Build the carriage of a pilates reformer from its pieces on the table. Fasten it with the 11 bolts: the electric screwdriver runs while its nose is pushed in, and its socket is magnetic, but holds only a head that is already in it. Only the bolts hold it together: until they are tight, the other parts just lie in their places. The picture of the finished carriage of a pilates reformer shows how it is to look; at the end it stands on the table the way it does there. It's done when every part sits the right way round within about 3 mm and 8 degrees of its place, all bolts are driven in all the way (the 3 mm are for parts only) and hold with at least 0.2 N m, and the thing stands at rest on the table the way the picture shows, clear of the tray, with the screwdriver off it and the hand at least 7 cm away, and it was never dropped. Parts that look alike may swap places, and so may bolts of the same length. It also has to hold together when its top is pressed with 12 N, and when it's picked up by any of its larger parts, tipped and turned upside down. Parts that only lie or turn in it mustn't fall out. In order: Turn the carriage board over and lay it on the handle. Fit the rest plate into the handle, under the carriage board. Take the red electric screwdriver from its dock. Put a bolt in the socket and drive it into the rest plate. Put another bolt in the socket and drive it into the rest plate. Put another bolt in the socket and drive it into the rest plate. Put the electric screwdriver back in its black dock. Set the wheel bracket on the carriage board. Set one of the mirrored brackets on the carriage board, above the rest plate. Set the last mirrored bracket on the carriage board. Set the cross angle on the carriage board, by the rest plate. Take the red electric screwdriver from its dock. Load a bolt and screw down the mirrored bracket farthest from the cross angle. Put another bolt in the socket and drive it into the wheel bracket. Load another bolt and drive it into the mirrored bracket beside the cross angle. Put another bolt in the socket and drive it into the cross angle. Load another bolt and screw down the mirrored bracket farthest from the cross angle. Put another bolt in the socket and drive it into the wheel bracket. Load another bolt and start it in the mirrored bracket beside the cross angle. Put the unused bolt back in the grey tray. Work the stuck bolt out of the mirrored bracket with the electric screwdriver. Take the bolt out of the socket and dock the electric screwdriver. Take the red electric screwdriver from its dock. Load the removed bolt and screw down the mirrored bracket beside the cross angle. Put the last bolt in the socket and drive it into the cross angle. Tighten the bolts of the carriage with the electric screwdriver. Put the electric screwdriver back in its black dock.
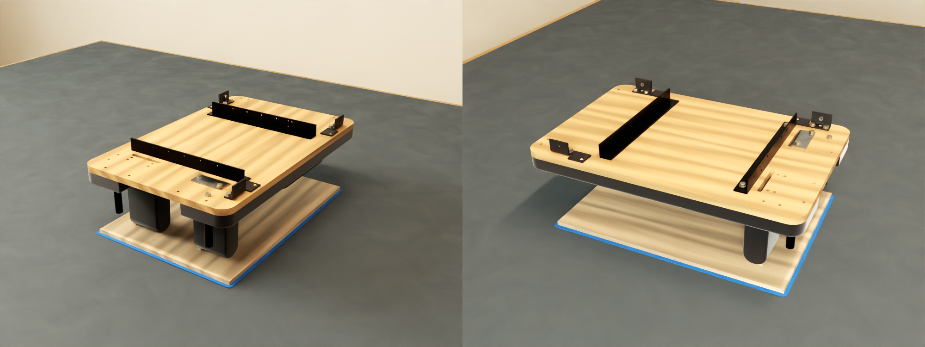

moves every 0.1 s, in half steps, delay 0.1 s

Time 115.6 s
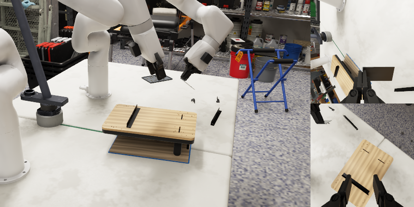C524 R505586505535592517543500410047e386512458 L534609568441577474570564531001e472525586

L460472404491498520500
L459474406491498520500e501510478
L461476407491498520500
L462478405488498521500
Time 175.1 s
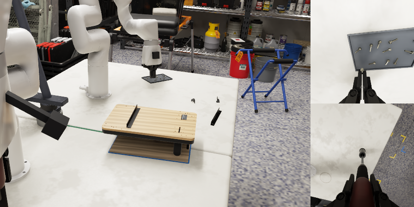C524 R446574340500600500508500400034e403513438 L503642663510598482588500548002e429515633

R506496517 L500490496500502500500
R513496533 L501480494500508500500
R520494553 L505474487502518501500
R527494570 L508474477503530502500
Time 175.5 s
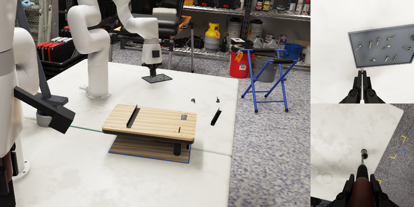C524 R448574349500600500508500400034e399512442 L504638661508598482592500539002e425515632

R535494589 L511478460506546501500
R537496597502502501500 L516482452506558501500
R539494601 L520486440508570502500
R539490598500502500500 L523486439509576500500e503504515
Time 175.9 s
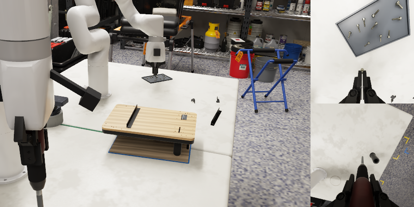C524 R455573367500600500507500400034e389512450 L507635652501599485600499502002e423516633

R534492598 L521488438507578499500
R536494603 L522490437508578498500
R537494601 L523492435508578498500
R535492596502502501500 L521494434507576495500e511504518
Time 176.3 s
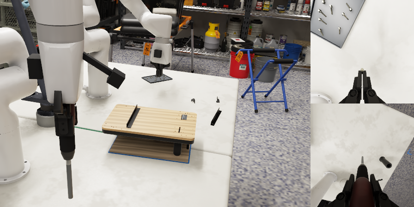C524 R462572388500600499506499400034e381513457 L511633639495600493585500448002e425517635

R538492600 L524492433506578494500
R539496601 L520492436504578493500
R538494602500502500500 L525488436503578490500
R537492601 L525488436503576490500e514506520
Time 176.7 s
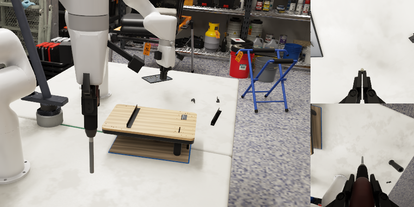C524 R470571409499600500505500400034e377514460 L517631625498600499542499409002e427517639

R537490601 L525490436502576492500
R537494604 L527490437500578491500
R538492600 L527490437499578490500
R538490595501502498500 L525492436496576491500e527508522
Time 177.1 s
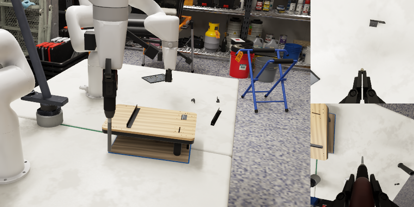C524 R477570431499600499504499400034e376514461 L522628611504600499486500401002e432518642

R535492596 L522492437496576491500
R533490599 L521492438496576491500
R533494599500502500500 L521490434493576492500e536514525
R537492601 L519488430489574491500
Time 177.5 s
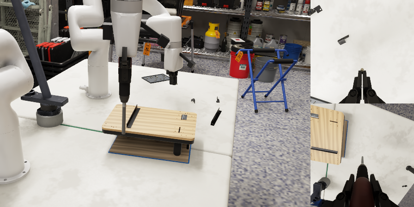C524 R485568455500600500503500400034e379514460 L528626596508599490430499429002e439520647

R538496602 L510488425484568488500
R538494600 L501486418477562484500
R535494600500502500500 L490486412468556484500e525546560
R534492602 L483486405461552484500
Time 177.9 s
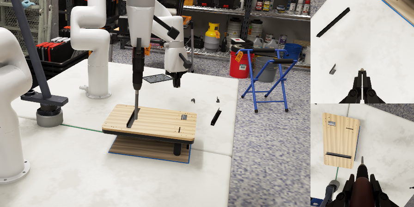C524 R492567476499600499502499400034e387512459 L528624578510594468406499466002e445527656

R535492600 L478486402456548489500
R536492599 L472486399454544492500e555582566
R535492600503502499500 L472484399452544496500
R534492598 L471484398452544500500
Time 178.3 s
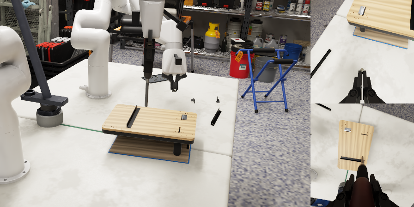C524 R499566498500600500501500400034e400512458 L523620557499578437400499500002e456543670

R532492590 L469480397451544505500
R527494573 L467480401454544508500
R522496554 L469480404455544511500
R515498538500502500500 L470484407458542513500
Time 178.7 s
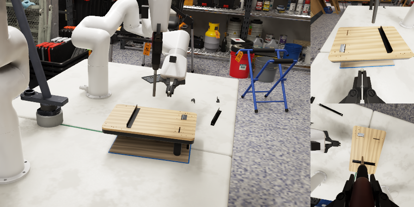C524 R505565512499600500500500400034e414514458 L517617536471552420406499533002e475569673

R507498520 L471490414467534513500
L472494424475526511500
L475500440483518509500
L480504454490510506500
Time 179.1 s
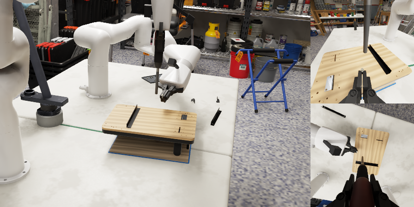C524 R505565514500600500500500400034e416514458 L512616522454537419413499549002e490585664

L486506471
L489506480
hold
hold
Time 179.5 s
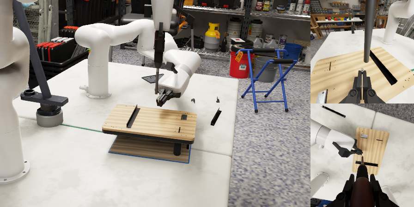C524 R505565514500600500500500400034e416514458 L510617517453535419413499550002e493587661

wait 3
L500500500
hold
hold
Le501486498
Le504446493
